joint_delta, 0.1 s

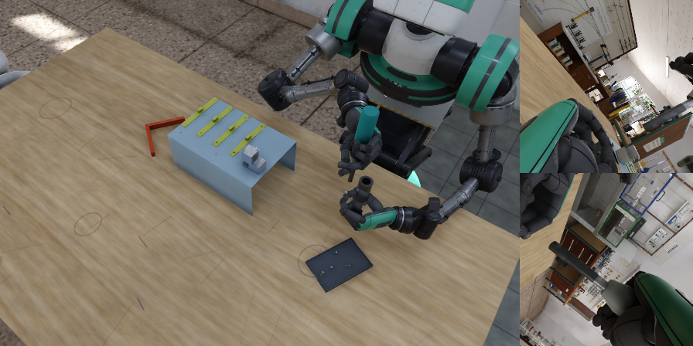R joints 75 16 -48 113 23 -63 -56, 604 69 331, 99 -1 -11, 0 99 -14, 0, tips 15 51 120, 23 45 124, 5 37 118, -10 39 72, -22 38 69. L joints 22 20 -8 104 108 -45 23, 543 59 170, -11 -97 22, -99 11 -1, 0, tips 18 -39 106, 19 -52 108, 6 -44 68, -10 -41 61, -22 -40 55. Torso joints 158. Base. Camera 1146 260 1013, -50 -38 -78, -60 80 -1

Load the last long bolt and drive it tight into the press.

R509475489500424431552500t514525484i491475484m499495496r500501493l502502490 L502503499506496504508500t500499500i500502499m500500500l500500499 B500500500
